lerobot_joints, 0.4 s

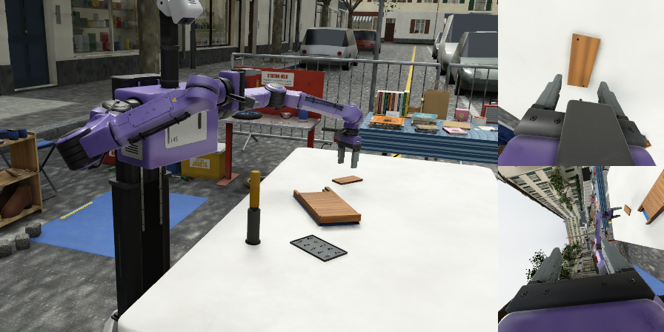R joints 78 59 127 102 141 63 17, 484 -99 1235, 0 100 -1, 0 -1 -100, 74. L joints 135 85 30 63 -51 -94 73, 401 698 844, 0 -1 -100, 94 -34 0, 70. Torso joints 692. Base. Camera 1267 -1147 1392, -58 77 -28, 79 61 3
{"right_j1.pos": 77.6, "right_j2.pos": 59.2, "right_j3.pos": 126.6, "right_j4.pos": 102.4, "right_j5.pos": 140.7, "right_j6.pos": 63.4, "right_j7.pos": 16.6, "right_grip.pos": 79, "left_j1.pos": 134.8, "left_j2.pos": 85.2, "left_j3.pos": 30.0, "left_j4.pos": 62.9, "left_j5.pos": -51.1, "left_j6.pos": -93.8, "left_j7.pos": 72.9, "left_grip.pos": 75, "t1.pos": 692.2, "forward.pos": 0.0, "left.pos": 0.0, "turn_left.pos": 0.0}

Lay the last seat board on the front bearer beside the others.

{"right_j1.pos": 77.5, "right_j2.pos": 59.2, "right_j3.pos": 126.6, "right_j4.pos": 102.4, "right_j5.pos": 140.7, "right_j6.pos": 63.5, "right_j7.pos": 16.4, "right_grip.pos": 79, "left_j1.pos": 130.5, "left_j2.pos": 83.0, "left_j3.pos": 28.3, "left_j4.pos": 60.9, "left_j5.pos": -49.3, "left_j6.pos": -87.9, "left_j7.pos": 69.1, "left_grip.pos": 75, "t1.pos": 692.2, "forward.pos": 0.0, "left.pos": 0.0, "turn_left.pos": 0.0}
